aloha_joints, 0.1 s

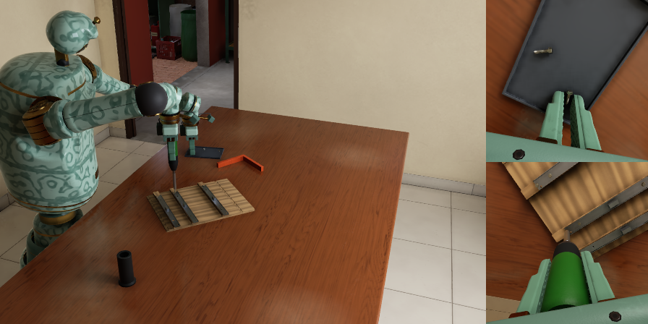R joints 119 15 -110 109 125 -84 113, 421 -24 167, 1 0 -100, 0 -100 0, 34. L joints 47 48 -44 100 97 -117 -102, 485 312 15, 0 0 -100, 4 -100 0, 10. Torso joints 261. Base. Camera 503 -1623 937, 9 89 -45, 100 -10 1
[0.817, 0.841, -0.767, 1.743, 1.693, -2.051, -1.788, 0.09, 2.071, 0.268, -1.915, 1.905, 2.189, -1.463, 1.973, 0.31, 0.261, 0.000, 0.000, 0.000]

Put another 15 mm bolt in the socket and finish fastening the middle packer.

[0.816, 0.841, -0.766, 1.743, 1.691, -2.048, -1.790, 0.09, 2.074, 0.260, -1.915, 1.907, 2.187, -1.461, 1.984, 0.00, 0.261, 0.000, 0.000, -0.001]
